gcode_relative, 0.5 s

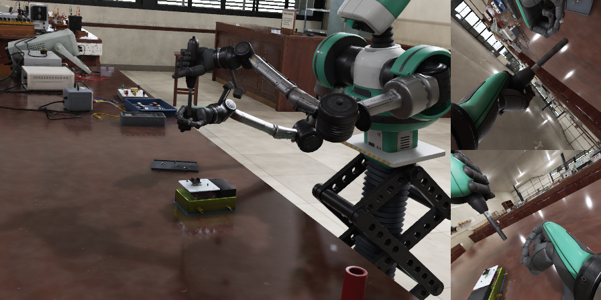R 578 -192 159, 41 87 -28, 91 -35 24, 0, tips 18 39 107, 19 52 107, 7 44 67, -10 42 60, -22 40 54. L 652 -160 331, 99 -8 -10, 10 97 22, 0, tips 36 -63 103, 20 -36 70, 6 -35 70, -9 -30 67, -21 -28 66. Base. Camera 1105 1400 540, -37 -89 -26, -93 36 8

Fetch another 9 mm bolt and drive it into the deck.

T1 G91 G1 X3.9 Y9.8 Z1.5 A14.8 B0.5 C8.0 S0.0
